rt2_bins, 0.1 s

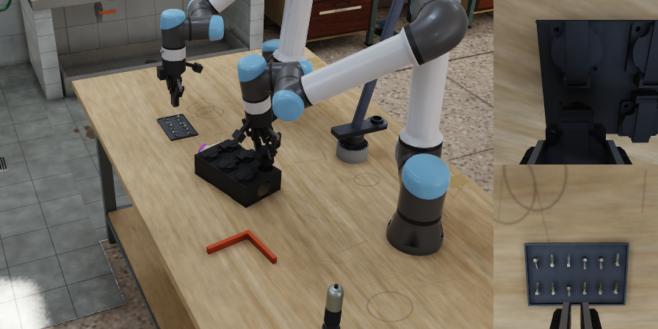R 460 -379 871, 2 1 -100, 0 100 1, 8. L 341 55 904, -20 -7 -98, 32 -95 0, 49. Camera 1084 1538 1946, -35 -76 -55, -91 41 2

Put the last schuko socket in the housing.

0 128 128 128 128 128 128 228 128 128 127 128 128 128 150
